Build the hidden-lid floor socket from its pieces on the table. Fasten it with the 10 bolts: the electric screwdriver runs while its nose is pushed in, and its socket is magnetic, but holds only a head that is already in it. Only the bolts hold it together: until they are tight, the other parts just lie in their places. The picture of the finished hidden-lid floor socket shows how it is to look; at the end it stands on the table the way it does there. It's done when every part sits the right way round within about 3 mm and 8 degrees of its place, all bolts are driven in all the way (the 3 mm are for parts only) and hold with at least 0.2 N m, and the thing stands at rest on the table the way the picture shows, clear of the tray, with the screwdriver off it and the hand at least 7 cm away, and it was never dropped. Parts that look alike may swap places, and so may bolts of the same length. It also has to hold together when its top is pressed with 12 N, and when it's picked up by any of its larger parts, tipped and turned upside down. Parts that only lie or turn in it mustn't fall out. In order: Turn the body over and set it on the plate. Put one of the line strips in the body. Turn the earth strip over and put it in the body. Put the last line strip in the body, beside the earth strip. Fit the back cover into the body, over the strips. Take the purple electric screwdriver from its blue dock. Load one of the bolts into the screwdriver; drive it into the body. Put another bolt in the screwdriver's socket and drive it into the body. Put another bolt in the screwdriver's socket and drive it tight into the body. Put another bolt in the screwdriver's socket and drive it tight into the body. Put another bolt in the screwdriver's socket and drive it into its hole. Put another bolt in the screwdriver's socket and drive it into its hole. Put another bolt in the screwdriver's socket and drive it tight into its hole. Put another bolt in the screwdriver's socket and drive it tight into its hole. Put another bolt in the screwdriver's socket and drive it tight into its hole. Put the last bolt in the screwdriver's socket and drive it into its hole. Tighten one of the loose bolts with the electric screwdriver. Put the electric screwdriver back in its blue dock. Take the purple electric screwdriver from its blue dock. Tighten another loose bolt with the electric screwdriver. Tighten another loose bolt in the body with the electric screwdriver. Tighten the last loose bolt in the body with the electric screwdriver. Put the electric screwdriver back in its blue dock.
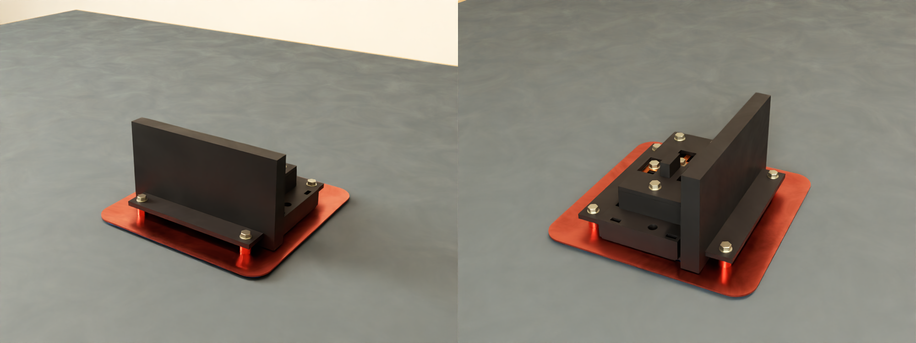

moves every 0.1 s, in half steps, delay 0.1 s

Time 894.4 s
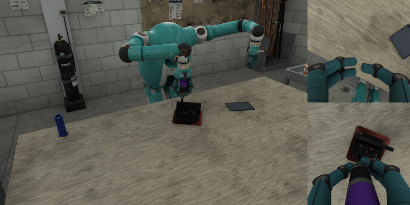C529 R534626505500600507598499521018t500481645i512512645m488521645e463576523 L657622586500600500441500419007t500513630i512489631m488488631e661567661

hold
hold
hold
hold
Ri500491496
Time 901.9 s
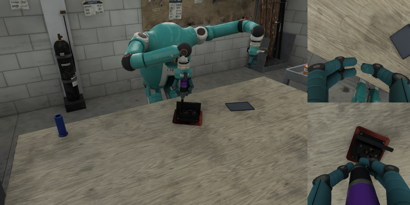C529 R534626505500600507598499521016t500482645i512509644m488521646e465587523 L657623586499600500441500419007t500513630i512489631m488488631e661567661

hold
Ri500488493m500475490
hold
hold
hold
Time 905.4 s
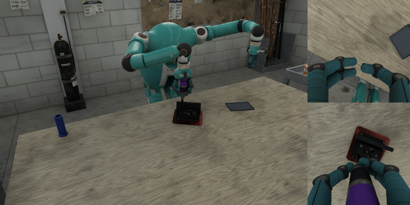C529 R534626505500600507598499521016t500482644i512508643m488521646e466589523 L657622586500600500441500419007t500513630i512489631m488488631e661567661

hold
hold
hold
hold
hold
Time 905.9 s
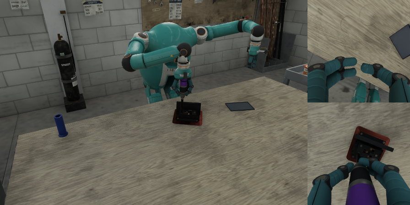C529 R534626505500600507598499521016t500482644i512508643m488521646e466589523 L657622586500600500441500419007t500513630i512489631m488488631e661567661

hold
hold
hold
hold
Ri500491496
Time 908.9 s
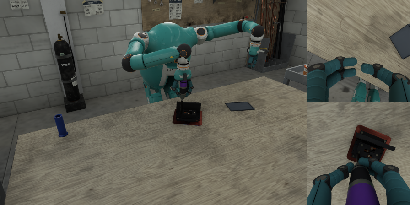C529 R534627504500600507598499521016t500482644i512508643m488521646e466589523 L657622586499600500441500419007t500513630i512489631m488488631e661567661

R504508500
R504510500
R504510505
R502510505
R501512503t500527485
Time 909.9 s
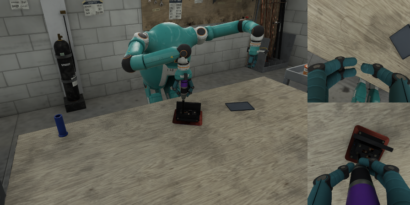C529 R535628506501600506598497521015t500483644i512508643m488522646e465590523 L657622586499600500441500419007t500513630i512489631m488488631e661567661

R493512501
R491514500i500491496
R493514501t500527485i500495498
R496514500t500525487i500497499m500470487
R497514498t500524488i500499500m500471488
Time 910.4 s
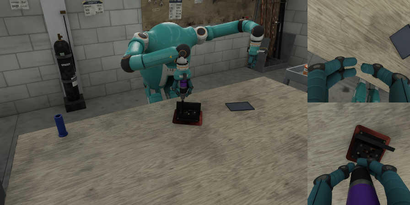C529 R534628506501600505598498521013t500484644i512504642m488522646e464590523 L657622586499600500441500419007t500513630i512489631m488488631e661567661

R497514498t500523488m500472488
Rt500523489i500499500
R498512499t500522489i500501500m500473489
R503514499t500521490
R506514501m500474489
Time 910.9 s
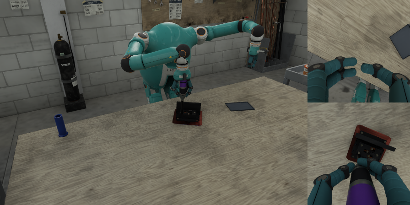C529 R534628505501600506598498521013t500483644i512505643m488523646e464590523 L657622586499600500441500419007t500513630i512489631m488488631e661567661

Rt500520491i500501501
R500512500
hold
hold
Rt500519491i500502501m500476491
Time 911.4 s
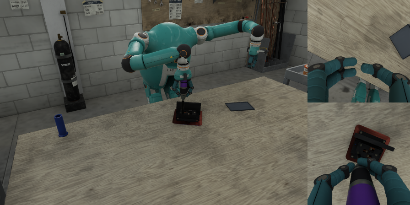C529 R534628505501600506598498521013t500484645i512505643m488523646e465590523 L657622586499600500441500419007t500513630i512489631m488488631e661567661

Rt500518492m500477492
Rt500517492i500503501m500478492
Ri500504501m500476490
Rt500516493m500476491
hold
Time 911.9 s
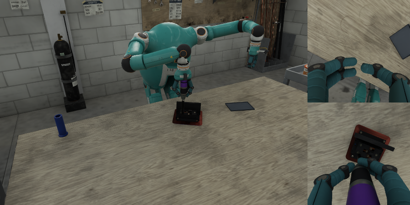C529 R534628505501600506598498521014t500483645i512506643m488523647e465590523 L657622586500600500441500419007t500513630i512489631m488488631e661567661

Rt500517492i500502501m500476490
Rm500475490
hold
hold
hold
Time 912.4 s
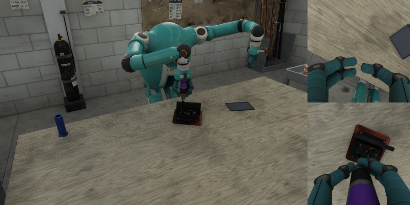C529 R534628505501600506598498521014t500483645i512506643m488523647e465590523 L657622586499600500441500419007t500513630i512489631m488488631e661567661

hold
hold
hold
hold
Rm500476490
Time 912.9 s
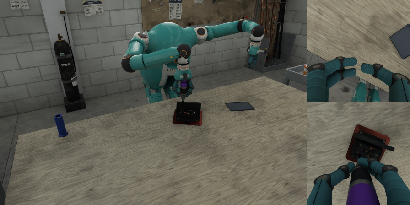C529 R534628505501600506598498521014t500483645i512506644m488523647e465590523 L657622586499600500441500419007t500513630i512489631m488488631e661567661

hold
hold
hold
hold
hold
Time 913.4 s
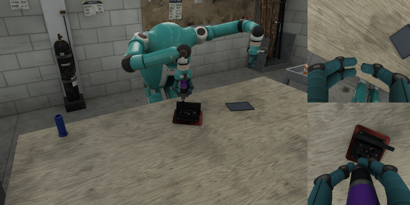C529 R534628505501600506598498521014t500483645i512507644m488523647e465590523 L657622586499600500441500419007t500513630i512489631m488488631e661567661

hold
hold
hold
hold
Rm500475490
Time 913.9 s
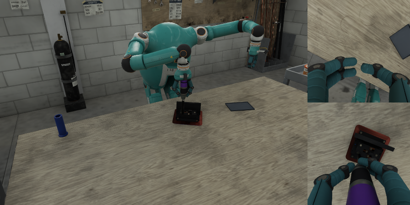C529 R534628505501600506598498521014t500483645i512507644m488523647e465590523 L657622586499600500441500419007t500513630i512489631m488488631e661567661

hold
hold
hold
hold
hold
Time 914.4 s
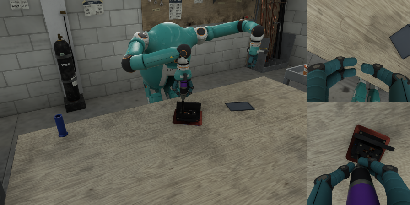C529 R534628505501600506598498521014t500483645i512507644m488523647e465590523 L657622586499600500441500419007t500513630i512489631m488488631e661567661

hold
hold
hold
hold
Rt500516493
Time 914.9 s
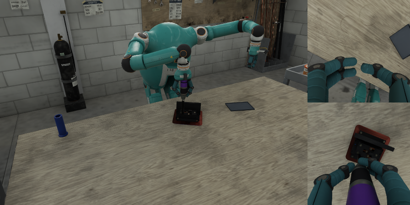C529 R534628505501600506598498521014t500483645i512507644m488523647e465590523 L657622586499600500441500419007t500513630i512489631m488488631e661567661

hold
hold
hold
hold
hold
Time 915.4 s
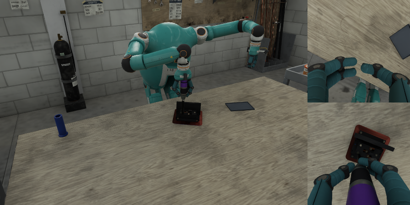C529 R534628505501600506598498521015t500483645i512507644m488523647e465590523 L657622586499600500441500419007t500513630i512489631m488488631e661567661

hold
hold
hold
hold
hold
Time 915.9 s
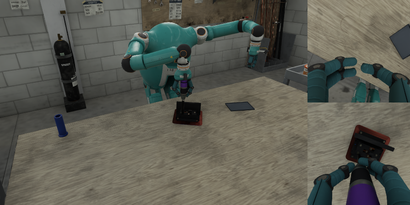C529 R534628505501600506598498521015t500483645i512507644m488523647e465590523 L657622586499600500441500419007t500513630i512489631m488488631e661567661

hold
hold
hold
hold
hold
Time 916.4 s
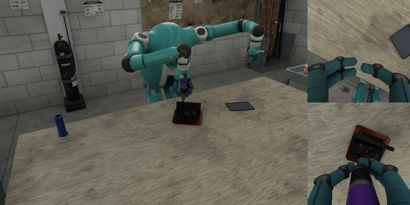C529 R534628505501600506598498521015t500483645i512508644m488523647e465590523 L657622586499600500441500419007t500513630i512489631m488488631e661567661

hold
hold
hold
hold
hold
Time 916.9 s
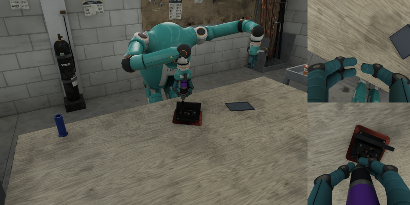C529 R534628505501600506598498521015t500483645i512508644m488523647e465590523 L657622586499600500441500419007t500513630i512489631m488488631e661567661

hold
hold
hold
hold
hold
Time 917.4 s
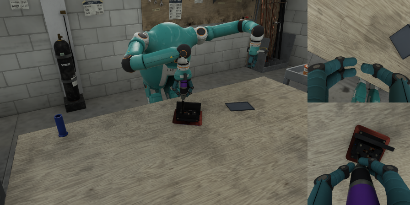C529 R534628505501600506598498521015t500483645i512508644m488523647e465590523 L657622586499600500441500419007t500513630i512489631m488488631e661567661

hold
Rm500475489
hold
hold
Ri500499500
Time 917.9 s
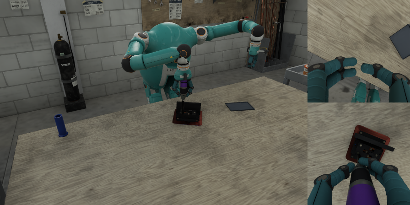C529 R534628505501600506598498521015t500483645i512508644m488523647e465590523 L657622586499600500441500419007t500513630i512489631m488488631e661567661

hold
hold
hold
hold
Rt500515494
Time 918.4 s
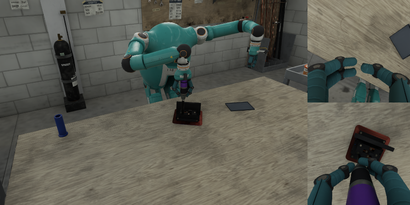C529 R534628505501600506598498521014t500483645i512507644m488523647e465590523 L657622586499600500441500419007t500513630i512489631m488488631e661567661

Ri500501500m500476490
hold
Rt500514494
Rm500477490
hold
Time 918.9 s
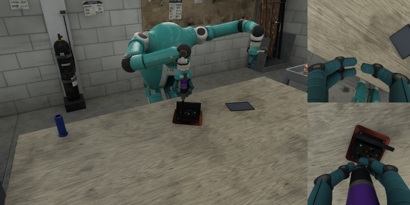C529 R534628505501600506598498521015t500483645i512508644m488523647e465590523 L657622586499600500441500419007t500513630i512489631m488488631e661567661

hold
Rm500476490
hold
Rt500515494i500499500
hold
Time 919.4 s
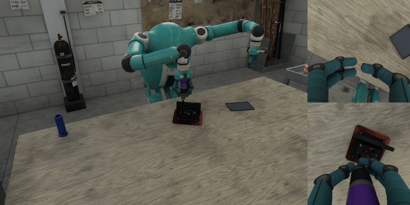C529 R534628505501600506598498521015t500483645i512508644m488523647e465590523 L657622586499600500441500419007t500513630i512489631m488488631e661567661

hold
Rt500514494
Ri500501500m500477491
Rt500513494m500479491
Rt500513495m500478491
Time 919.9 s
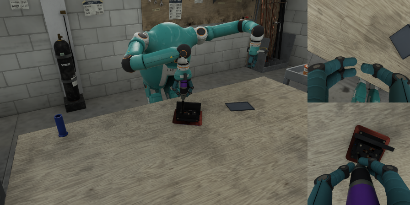C529 R534628505501600506598498521015t500483645i512508644m488523647e465590523 L657622586499600500441500419007t500513630i512489631m488488631e661567661

hold
Rm500477491
Rt500514494
hold
hold
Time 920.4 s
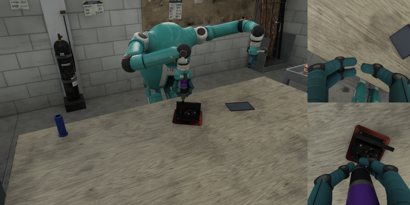C529 R534628505501600506598498521015t500483645i512508644m488523647e465590523 L657622586499600500441500419007t500513630i512489631m488488631e661567661

hold
Ri500499500
hold
hold
Rt500513495
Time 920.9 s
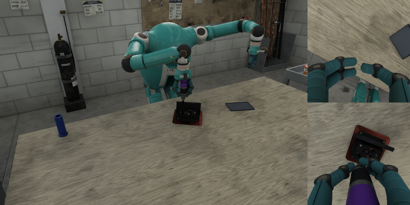C529 R534628505501600506598498521015t500483645i512508644m488523647e465590523 L657622586499600500441500419007t500513630i512489631m488488631e661567661

Rm500478491
Ri500497497
Rt500512495
Ri500498498m500479492
Rt500513494m500477491
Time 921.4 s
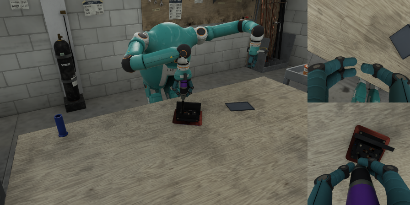C529 R534628505501600506598498521014t500483645i512506642m488523647e465590523 L657622586499600500441500419007t500513630i512489631m488488631e661567661

Rt500516493i500498500m500476490
Rt500517492m500475489
Rt500518492i500496499m500473489
Ri500497499
Ri500498500
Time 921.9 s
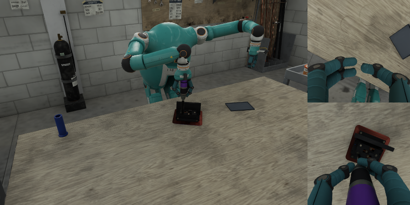C529 R534628505501600506598498521013t500483645i512505642m488523647e465590523 L657622586499600500441500419007t500513630i512489631m488488631e661567661

Rt500517493i500501500m500476490
Rt500516493
Rt500515494i500502501m500477491
Rt500514494i500502501m500478491
Rm500476490
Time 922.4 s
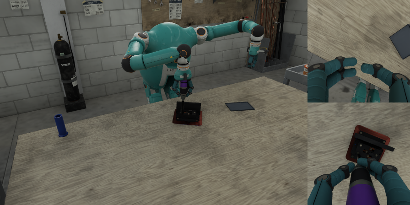C529 R534628505501600506598498521014t500483645i512506643m488523647e465590523 L657622586499600500441500419007t500513630i512489631m488488631e661567661

Rm500478491
Ri500502501
Rm500477491
hold
hold
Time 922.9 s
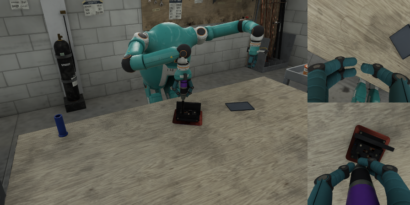C529 R534628505501600506598498521014t500483645i512507644m488523647e465590523 L657622586499600500441500419007t500513630i512489631m488488631e661567661

Rm500478492
Rt500513495
hold
hold
hold
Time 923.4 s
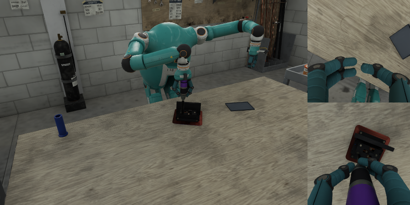C529 R534628505501600506598498521014t500483645i512507644m488523647e465590523 L657622586499600500441500419007t500513630i512489631m488488631e661567661

Ri500502501
Rm500479492
hold
Rt500512495
hold
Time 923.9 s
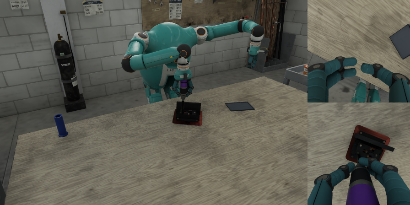C529 R534628505501600506598498521015t500483645i512508644m488523647e465590523 L657622586499600500441500419007t500513630i512489631m488488631e661567661

hold
hold
hold
Ri500497498
hold
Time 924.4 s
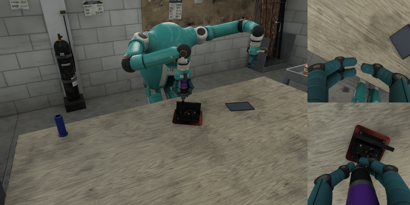C529 R534628505501600506598498521015t500483645i512508644m488523647e465590523 L657622586499600500441500419007t500513630i512489631m488488631e661567661

hold
Rt500514494m500478491
Rm500477491
Rt500515494
hold
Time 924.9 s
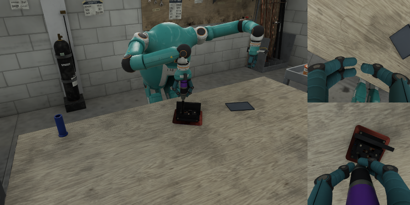C529 R534628505501600506598498521014t500483645i512506643m488523647e465590523 L657622586499600500441500419007t500513630i512489631m488488631e661567661

hold
hold
hold
hold
Rt500514494i500500501
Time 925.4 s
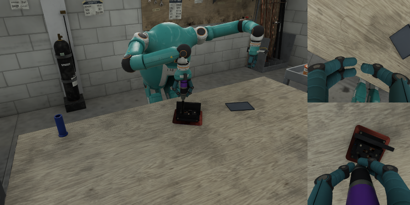C529 R534628505501600506598498521014t500483645i512506643m488523647e465590523 L657622586499600500441500419007t500513630i512489631m488488631e661567661

R500508500e496492500
R500504500
R500496500i500501500m500479492e497482498
R499484502t500513495m500480493e495470497
R497470501t500512495i500502500m500481493e495458497
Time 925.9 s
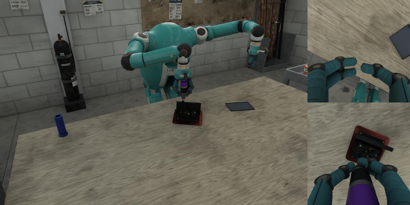C529 R534627505500600507598498521014t500483645i512506644m488523647e465587523 L657623586499600500441500419007t500513630i512489631m488488631e661567661

R500452500i500502501e496444500
R496444500t500512495m500480493e495436502
R484446496m500479492e486444504
R470458492i500497499m500480493
R450474488
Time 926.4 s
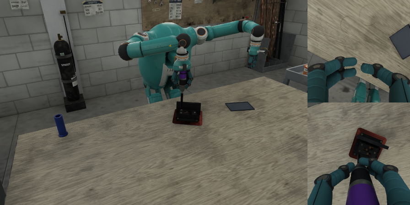C529 R532614505500600507598498521015t500483645i512508644m488523647e463573523 L657623586499600500441500419007t500513630i512489631m488488631e661567661

R435488484i500498498
R423494482i500500499m500482494
R420496480t500511496i500502501e435488521
R424498480i500502501m500481493
R434500483t500512495i500501501m500480493
